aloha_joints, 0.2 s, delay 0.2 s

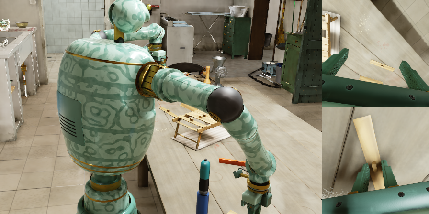R joints 66 105 -110 106 -109 45 -106, 198 -570 777, 0 0 -100, 99 12 0, 26. L joints 107 52 -88 100 138 -121 89, 495 279 1057, 0 0 -100, 0 100 0, 110. Torso joints 312. Base. Camera -675 -1074 1507, 63 70 -34, 75 -66 2
[1.864, 0.914, -1.541, 1.740, 2.408, -2.105, 1.557, 1.00, 1.151, 1.836, -1.916, 1.850, -1.900, 0.786, -1.847, 0.24, 0.312, 0.000, 0.000, 0.000]

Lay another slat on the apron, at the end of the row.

[1.864, 0.913, -1.540, 1.740, 2.408, -2.104, 1.556, 1.00, 1.150, 1.837, -1.917, 1.850, -1.900, 0.784, -1.847, 0.00, 0.312, 0.000, 0.000, 0.000]
